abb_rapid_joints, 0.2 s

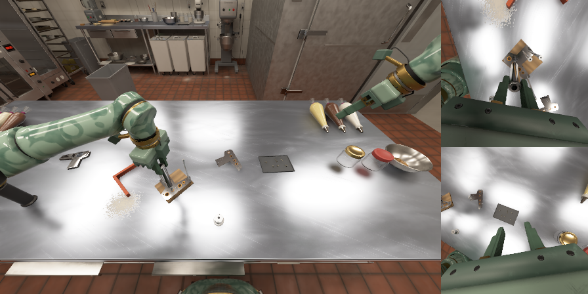R joints 115 68 -97 86 -98 87 -45, 567 -396 308, 34 32 -88, 60 -80 -6, 42. L joints 84 46 -77 114 -140 119 103, 450 194 174, 1 0 -100, 97 -24 1, 24. Torso joints 294. Base. Head 0 46. Camera 164 0 570, 69 0 -72, 0 -100 0
T_ROB_R: MoveAbsJ [115.3,68.1,-97.4,85.6,-97.6,86.8,-45.0], vmax, fine, tool0;
T_ROB_R: g_MoveTo 41.8;
T_ROB_L: MoveAbsJ [83.6,45.7,-76.5,114.3,-139.9,118.6,103.0], vmax, fine, tool0;
T_ROB_L: g_MoveTo 23.9;
Set_torso [293.6];
Set_base [0.0,0.0,0.0];
Set_head [0.0,46.2];

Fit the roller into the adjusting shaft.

T_ROB_L: MoveAbsJ [83.2,45.6,-76.5,114.7,-140.4,118.3,103.6], vmax, fine, tool0;
T_ROB_L: g_MoveTo 0.0;
Set_base [0.0,-0.2,0.0];
Set_head [-0.1,46.3];
